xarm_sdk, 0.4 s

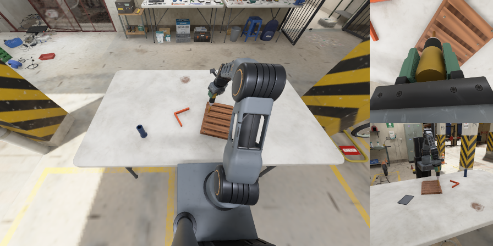R 597 -36 217, 23 12 -97, 47 -88 0, 37. Base. Camera 10 164 774, 55 -2 -83, -3 -100 0
arm.set_servo_cartesian([596.8, -35.6, 217.3, -179.9, -14.8, 27.9])
arm.set_gripper_position(338)
base.move(0.0, 0.0, 0.0)

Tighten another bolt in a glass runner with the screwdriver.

arm.set_servo_cartesian([596.0, -35.4, 213.5, -179.9, -14.8, 27.9])
arm.set_gripper_position(251)
